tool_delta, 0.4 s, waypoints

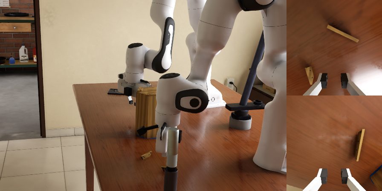R -29 555 1702, -1 100 0, 71 0 -70, 26. L 100 578 1217, 0 100 0, 26 0 97, 26. Camera 626, 1 29 96, 100 -3 0

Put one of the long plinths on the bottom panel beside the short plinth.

R544501496500500499500 L500500500
